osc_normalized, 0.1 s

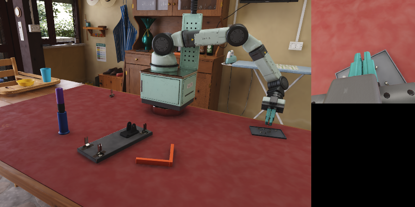R 21 539 828, 78 0 -63, 0 -100 0, 6. Camera 1125 572 1240, -82 -47 -33, -51 86 2

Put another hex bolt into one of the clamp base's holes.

[0.067, -0.130, 0.004, -0.008, 0.017, -0.094, 1.00]
